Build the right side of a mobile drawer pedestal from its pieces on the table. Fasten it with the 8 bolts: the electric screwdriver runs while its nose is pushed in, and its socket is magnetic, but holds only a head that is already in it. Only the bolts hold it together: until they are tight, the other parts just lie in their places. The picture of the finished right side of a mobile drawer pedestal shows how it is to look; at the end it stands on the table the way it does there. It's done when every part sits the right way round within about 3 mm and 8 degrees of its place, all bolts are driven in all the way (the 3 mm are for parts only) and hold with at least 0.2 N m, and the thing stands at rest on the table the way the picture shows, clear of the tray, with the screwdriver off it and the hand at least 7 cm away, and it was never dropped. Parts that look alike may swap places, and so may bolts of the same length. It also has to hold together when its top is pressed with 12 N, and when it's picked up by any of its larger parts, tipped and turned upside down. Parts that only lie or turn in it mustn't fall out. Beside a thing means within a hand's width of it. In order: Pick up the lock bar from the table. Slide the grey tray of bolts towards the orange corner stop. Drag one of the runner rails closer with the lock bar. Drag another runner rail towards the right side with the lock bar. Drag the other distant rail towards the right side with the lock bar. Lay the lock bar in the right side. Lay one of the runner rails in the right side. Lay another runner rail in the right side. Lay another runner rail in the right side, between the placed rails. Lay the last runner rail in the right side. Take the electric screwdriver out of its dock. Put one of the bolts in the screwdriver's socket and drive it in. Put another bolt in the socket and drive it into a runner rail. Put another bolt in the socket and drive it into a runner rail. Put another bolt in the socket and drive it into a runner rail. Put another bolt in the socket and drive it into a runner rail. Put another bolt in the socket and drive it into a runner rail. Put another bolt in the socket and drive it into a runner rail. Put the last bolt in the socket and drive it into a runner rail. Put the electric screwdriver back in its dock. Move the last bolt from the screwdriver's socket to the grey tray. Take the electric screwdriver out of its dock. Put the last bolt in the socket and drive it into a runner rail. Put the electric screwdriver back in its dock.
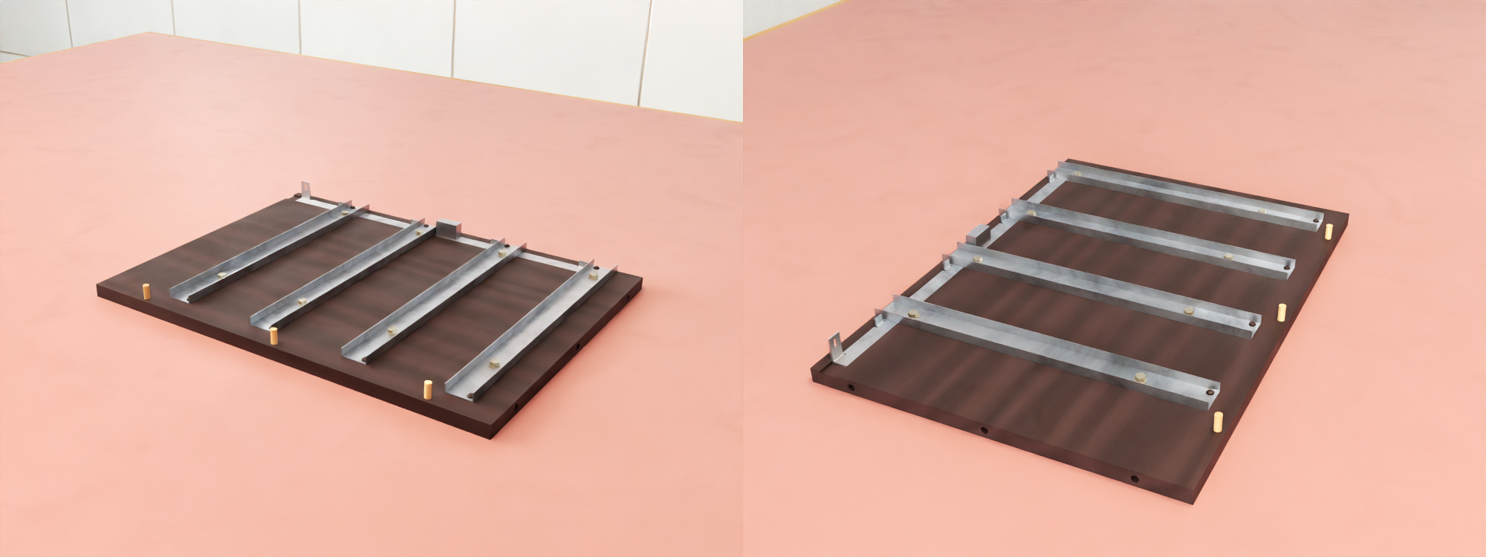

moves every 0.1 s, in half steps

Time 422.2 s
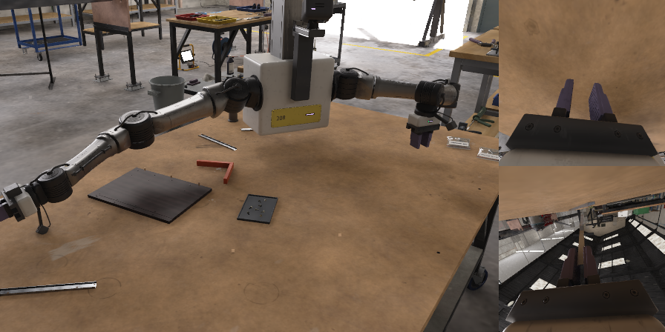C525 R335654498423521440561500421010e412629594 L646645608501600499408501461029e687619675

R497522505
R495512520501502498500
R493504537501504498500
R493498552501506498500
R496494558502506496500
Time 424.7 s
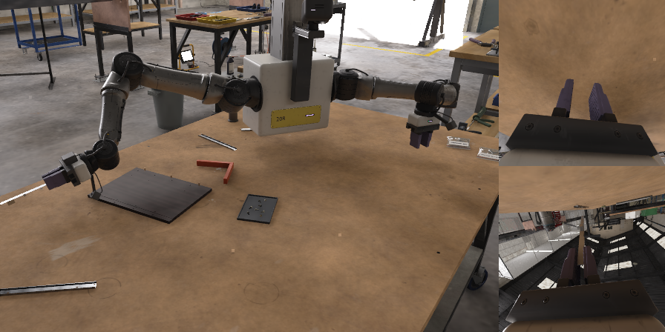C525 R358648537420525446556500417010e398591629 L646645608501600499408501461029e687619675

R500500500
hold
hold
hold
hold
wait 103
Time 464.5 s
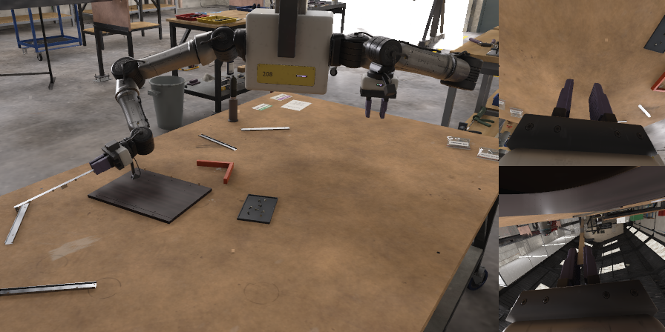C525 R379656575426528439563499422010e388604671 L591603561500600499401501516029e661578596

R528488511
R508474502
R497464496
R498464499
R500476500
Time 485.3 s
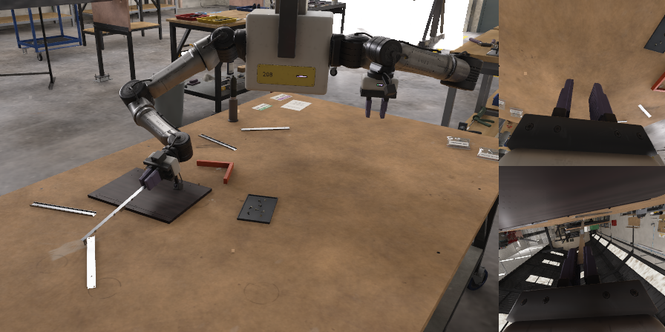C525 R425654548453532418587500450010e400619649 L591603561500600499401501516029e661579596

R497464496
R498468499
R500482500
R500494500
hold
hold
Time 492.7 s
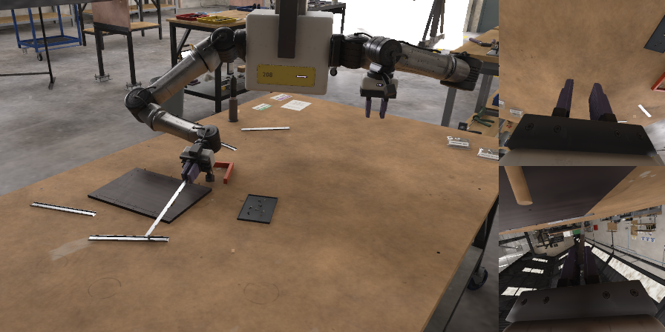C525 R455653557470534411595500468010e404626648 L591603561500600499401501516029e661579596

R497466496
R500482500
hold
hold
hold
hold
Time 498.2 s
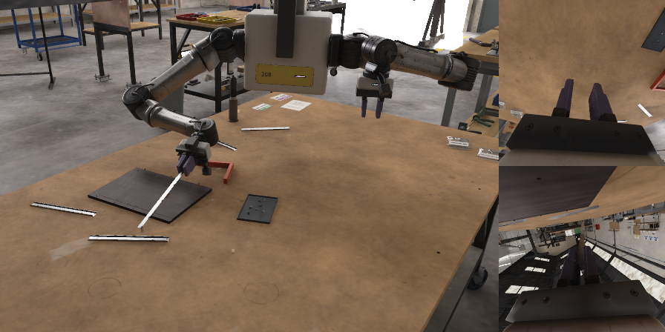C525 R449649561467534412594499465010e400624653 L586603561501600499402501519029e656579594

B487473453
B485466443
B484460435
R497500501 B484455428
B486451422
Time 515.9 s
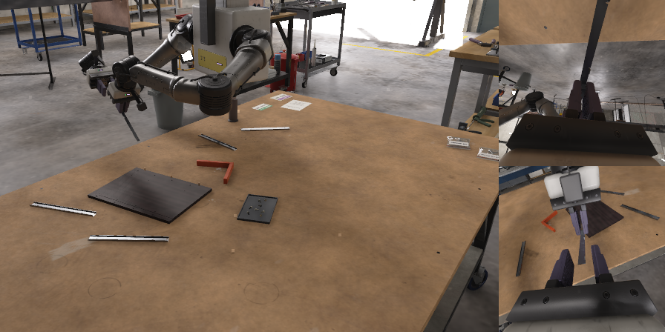C525 R375616655555538426420500440032e365637760 L389627638470587538421500439007e475596584

R482488523
R467482537504504500500
R452482548512512499500
R450490543524524496500
R456506532536538495500
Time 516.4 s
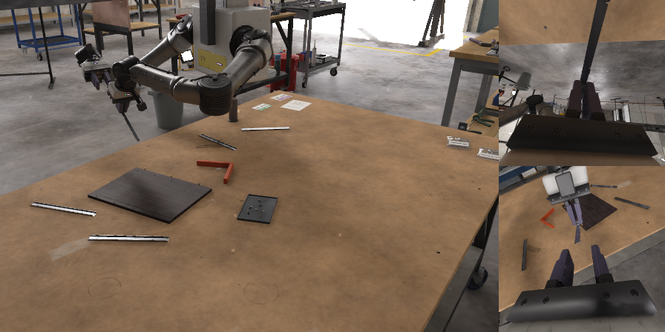C525 R367612663551542425416503446032e362632768 L389627638470587538421500439007e475596584

R459516529545548495500 L503504488499500497500
R456520536550554493500 L507510472497498496500
R456518550553556492500 L509520449496494494500
R459516562554558493500 L514530429494490490500
R464514574554558493500 L519534414490488489500
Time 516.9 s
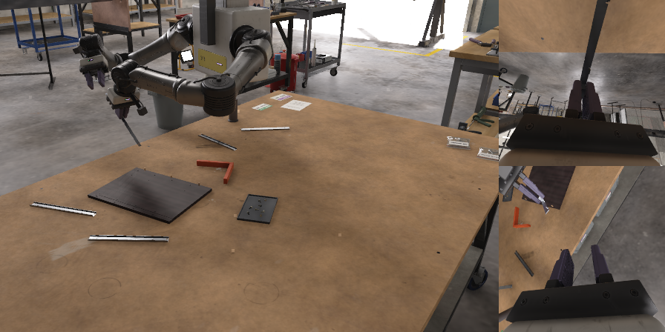C525 R355617676518574435403523500032e356621778 L391631628473590535423502436007e479596583

R470508581555558491500 L519534409490486489500
R476502591555558491500 L520534408490486489500
R482496598554556493500 L520536408490488489500e525492490
R493490601552554494500e485440535 L521536406490488489500
R503486595548548492500e484422541 L522534408490488489500
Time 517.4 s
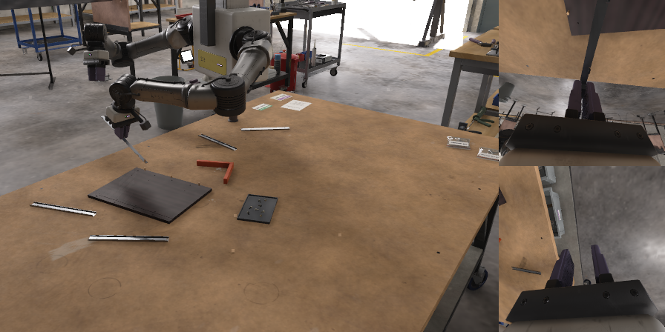C525 R349617699499596472420516557032e352608786 L396640604479595524431504427007e486595580

R506484583541542493500e489416541 L523532411488486488500
R507486568534534494500e492430534 L526534410488486488500
R508486548522524495500e496448522 L525532408489488490500
R506492529515514496500 L526534406490488489500
R504496515508508497500e499484506 L526532406490486489500
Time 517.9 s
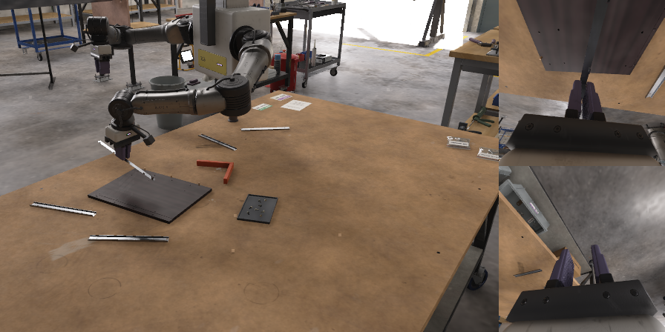C525 R351614715499600498439501579032e350593794 L403649581487598514441503420007e489595580

R500498504 L525530408488486488500
L528532409488488488500
L530534410490488489500
L530530410490488489500
L527524417489488490500
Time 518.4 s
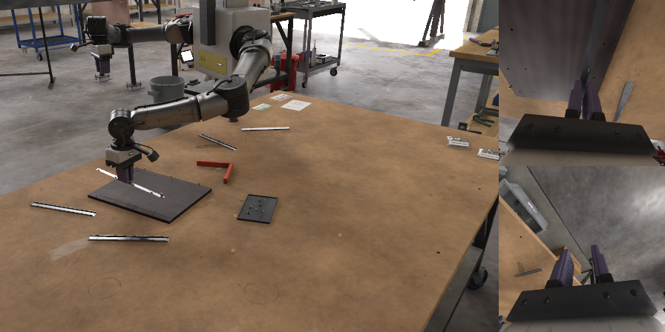C525 R351614716500600499440500580032e350591794 L410657557497600504451502413007e487597581

L518516435491490491500
L510512456494494495500
L502506477
L500502491498498499500
hold
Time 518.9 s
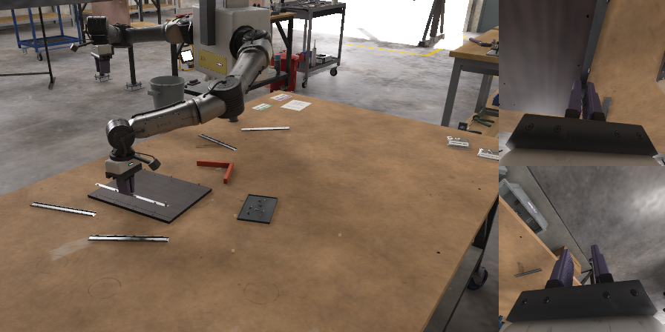C525 R351614716500600499440500580032e350591794 L413660547501600499455500411007e484597582

hold
hold
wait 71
L500502500
L499510502
L499520502500502500500
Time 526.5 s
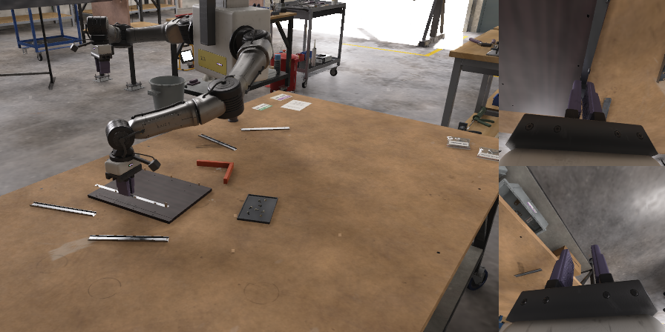C525 R351614716500600499440500580032e350591794 L413661547501600499455500410007e483598582

L499528502
L500532500
L500530500
L500522500501500503500
L500512500
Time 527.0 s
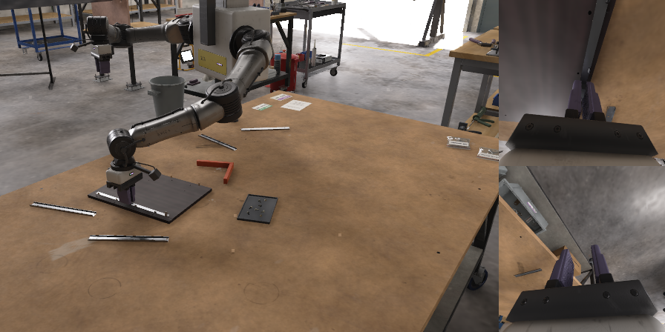C525 R351614716500600499440500580032e350591794 L413668547501600500455500411007e482601583

hold
hold
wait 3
L500502500
L500504500e498494499
L500506500
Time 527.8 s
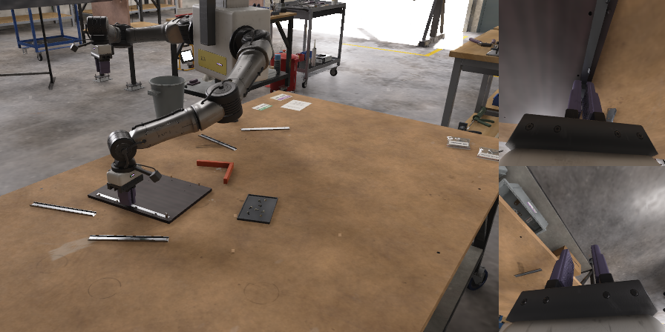C525 R351614716500600499440500580032e350591794 L413669547500600500455500411007e482601583

L500504500
L502504501
L502506501
L502508501500500500500
L499508502
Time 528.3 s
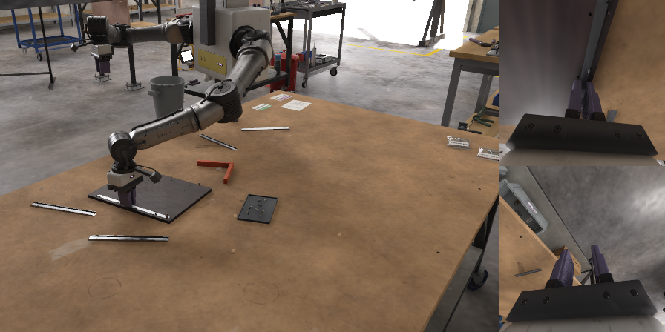C525 R351614716500600499440500580032e350591794 L413670547501600500455500411007e482601583

L500500500
hold
hold
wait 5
L500502500
L498504499
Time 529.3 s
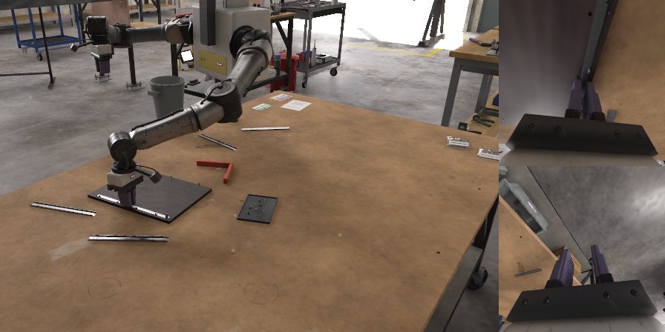C525 R351614716500600499440500580032e350591794 L413670547501600500455500411007e482601583

L499504497
L499504497
L499504497
hold
L497502496
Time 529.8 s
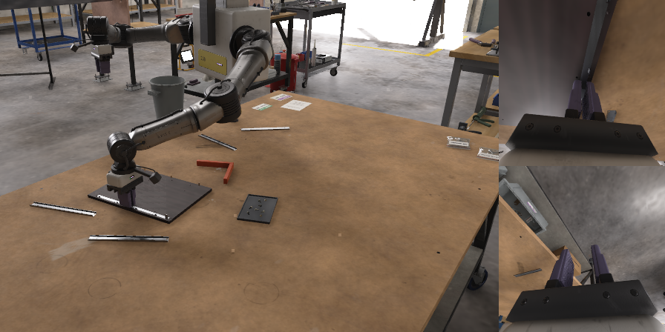C525 R351614716500600499440500580032e350591794 L413670546501600500454500411007e481602583

hold
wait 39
L497502496499500502515
L497502496499500502513
hold
hold
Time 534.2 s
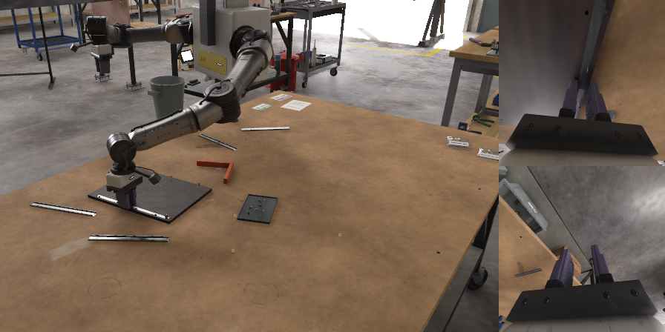C525 R351614716500600499440500580032e350591794 L412670546500600500454500411020e480602584

hold
hold
hold
L500500500
hold
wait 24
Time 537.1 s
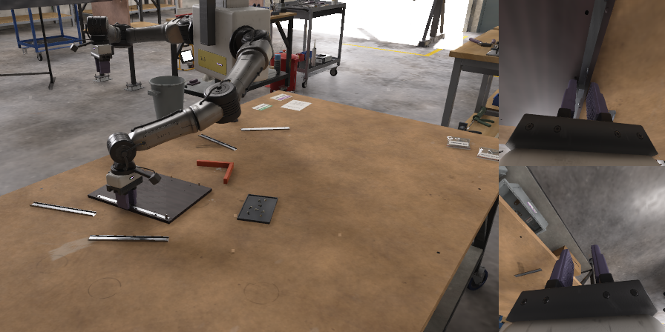C525 R351614716500600499440500580032e350591794 L413670546500600500454500411020e481602584

L500494500
L500480500
L501458503
L505432504500502500500
L508418511500512500500
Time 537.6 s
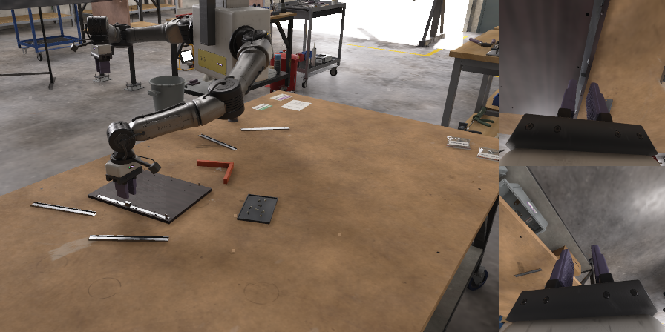C525 R351614716500600499440500580032e350591794 L413660547500600499453499412020e484598582

L515426525500528500500
L519438543501544498500
L528446558501560498500e552468485
L531448564500570500500
L536448568500576500500
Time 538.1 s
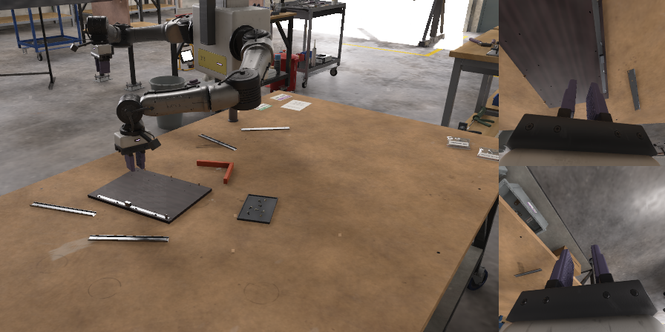C525 R351614716500600499440500580032e350591794 L420644559500600499418499443020e496590578

L538446574501578498500
L537444576501580498500
L536444577501580498500e544472497
Re500502500 L537446576501580498500
L537446576502580501500e537474498
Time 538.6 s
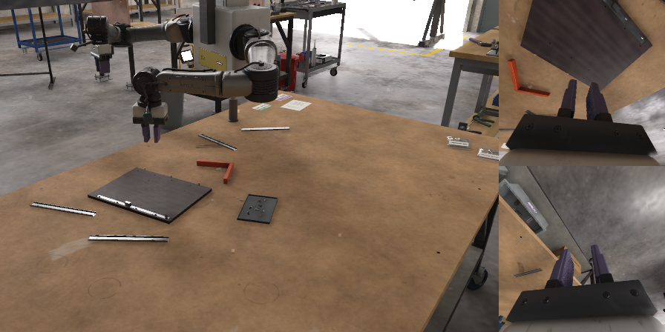C525 R351613716500600499440500580032e350591794 L428631576500600498400500503020e509584576

L538448578503580499500
L537446576501578498500
L532452567501572498500
L528458556501564498500
L522466546503552499500
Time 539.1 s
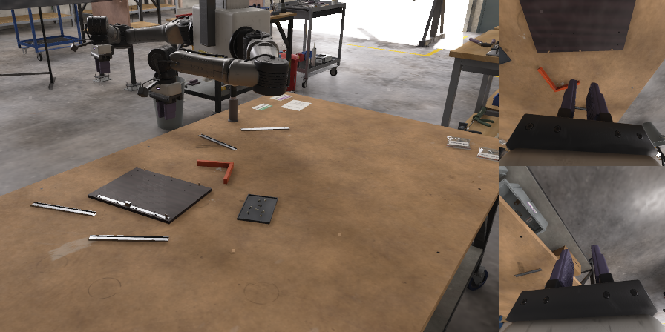C525 R351614716500600499440500580032e350592794 L437617594500600498426501567020e515579576

L518474537500540500500
L510482525500528500500
L504490515500516500500
L501496507
hold
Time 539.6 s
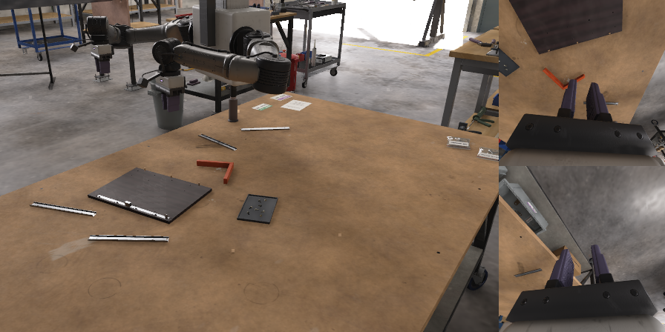C525 R351614716500600499440500580032e350592794 L439614599499600498439501579020e516578576

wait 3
B500500501
B500500506
B500501513
B500501520
B499501526
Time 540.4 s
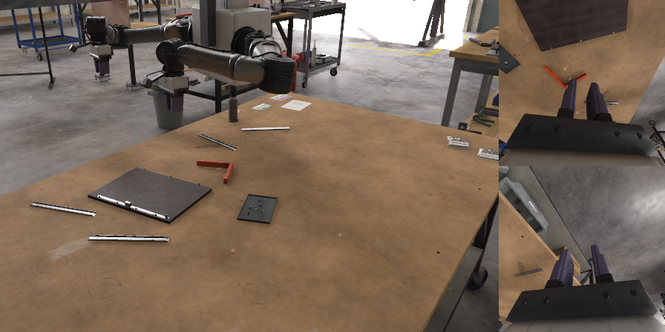C525 R351614711500600499438500578032e348592789 L443614598499600498436501577020e521578577

B499501533
B500502539
B500503545
L500498496500502500500 B499503551
L503500499 B499503557
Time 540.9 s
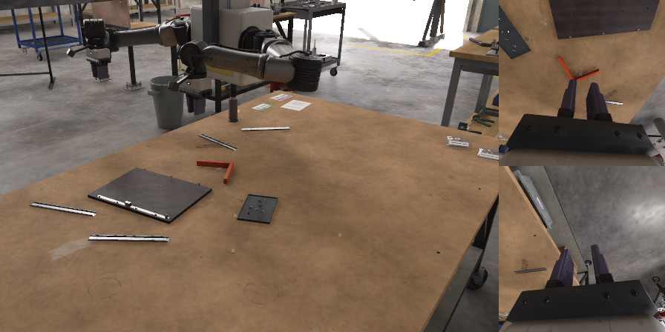C525 R355614692500600499427500568032e340592768 L462614592499600498426501567020e543578584

B500504562
B500504567
B500504571
B500505575
B500505579
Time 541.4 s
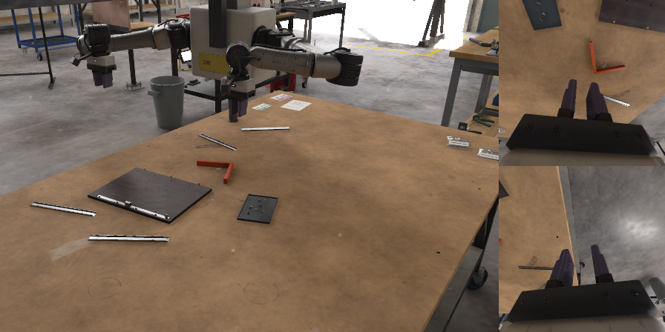C525 R368614661500600499412500548032e335592731 L496614591500600498412501548020e576578602

L500500500 B501505582
B502505584
B502506586
B502506588
B502506589
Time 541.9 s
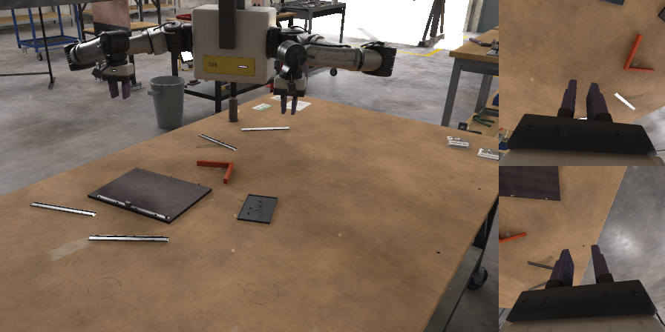C525 R394614627500600499402500520032e341592684 L537614598500600498402501519020e610578634

B502506589
B503506589
B504505588
B504505586
B504504585
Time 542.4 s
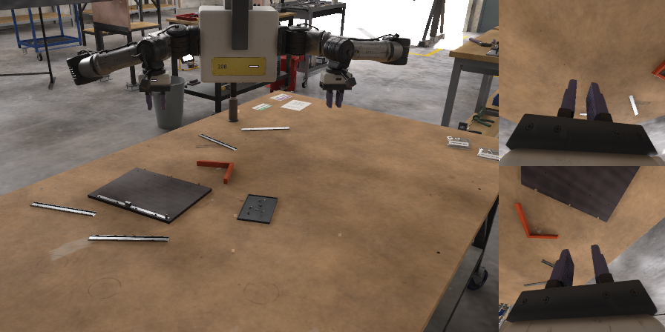C525 R430614600500600499401500488032e362592638 L575614619501600498401500487020e633578676

B504504583
B503504580
B504503577
B504502573
B504502569
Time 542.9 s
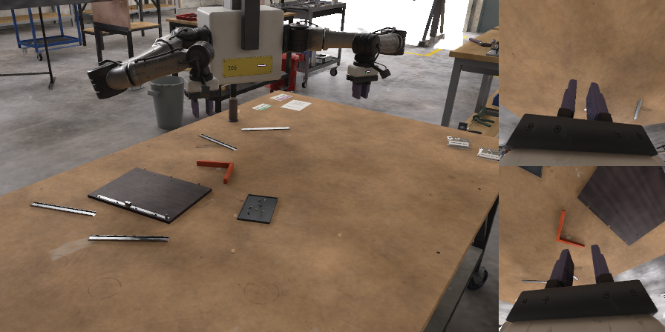C525 R468614587500600500408500460032e392592604 L602614646501600499409500459020e641578717

B503502564
B503502558
B503502553
B502501548
B502500542
